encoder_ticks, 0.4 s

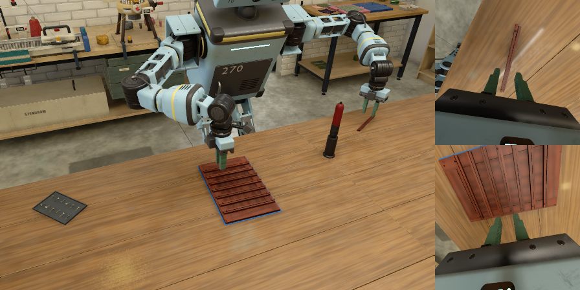R joints 103 48 -77 97 -99 93 -40, 531 -269 881, 0 1 -100, 100 -3 0, 25. L joints 102 97 -95 113 -96 71 -46, 340 532 820, 0 0 -100, 89 46 0, 32. Torso joints 400. Base. Camera 1401 -626 1604, -76 30 -57, 36 93 1
3221,2592,1168,3154,925,3106,1594,25,3210,3152,968,3328,954,2854,1521,32,400,0,0,2048

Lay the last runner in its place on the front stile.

3221,2592,1168,3154,925,3106,1594,25,3199,3141,960,3319,947,2835,1523,32,400,0,0,2048
